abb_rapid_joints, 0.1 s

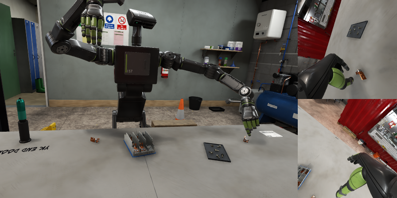R joints 102 39 -54 92 -110 109 -137, 515 -214 469, 0 0 -100, 100 0 0, 96, tips 15 -12 123, 21 106 124, 4 106 125, -13 107 122, -28 104 102. L joints 47 75 -64 66 120 -39 -81, 499 562 59, 24 24 -94, -73 69 0, 13, tips 15 -27 125, 15 -66 126, 7 -44 74, -10 -40 66, -21 -39 60. Torso joints 402. Base. Camera 1237 -176 441, -94 22 -25, 21 98 6
T_ROB_R: MoveAbsJ [101.8,39.4,-54.3,91.7,-109.6,108.6,-137.0], vmax, fine, tool0;
T_ROB_R: g_MoveTo 96.0;
T_ROB_R: Set_thumb [14.9,-11.9,123.1];
T_ROB_R: Set_index [21.1,105.6,124.2];
T_ROB_R: Set_middle [3.9,106.2,125.3];
T_ROB_R: Set_ring [-12.6,106.7,121.6];
T_ROB_R: Set_little [-28.2,104.4,102.2];
T_ROB_L: MoveAbsJ [47.2,75.5,-63.9,66.2,119.5,-38.9,-81.1], vmax, fine, tool0;
T_ROB_L: g_MoveTo 13.1;
T_ROB_L: Set_thumb [15.3,-27.0,124.6];
T_ROB_L: Set_index [15.4,-66.0,125.7];
T_ROB_L: Set_middle [6.7,-44.2,74.0];
T_ROB_L: Set_ring [-9.7,-40.4,65.8];
T_ROB_L: Set_little [-21.0,-39.1,59.7];
Set_torso [402.4];
Set_base [0.0,0.0,0.0];

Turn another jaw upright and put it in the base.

T_ROB_L: MoveAbsJ [46.9,75.5,-64.0,66.5,119.5,-38.5,-81.0], vmax, fine, tool0;
T_ROB_L: g_MoveTo 13.0;
T_ROB_L: Set_thumb [15.5,-27.3,124.6];
T_ROB_L: Set_index [15.3,-66.2,125.7];
T_ROB_L: Set_middle [6.6,-44.2,74.1];
T_ROB_L: Set_ring [-9.7,-40.4,65.5];
T_ROB_L: Set_little [-21.5,-38.9,58.9];
Set_base [-0.1,0.2,0.0];
